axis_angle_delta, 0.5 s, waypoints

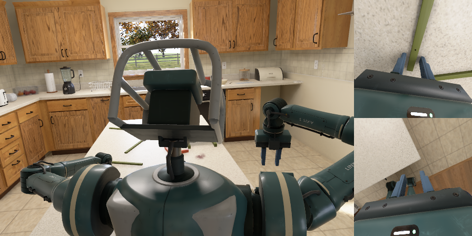R 423 -265 263, 17 0 -99, 0 -100 0, 36. L 470 418 15, 0 0 -100, 94 -35 0, 36. Base. Camera -432 -101 662, 95 19 -26, 18 -98 -5

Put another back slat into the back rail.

right position: 0.0 -0.1 0.0; rotation: -0.07 0.21 0.98 0.5
left position: 0.0 0.0 -0.1; rotation: 0.23 -0.95 -0.21 0.1; gripper: 0.0
base: 0.0 0.0 0.0
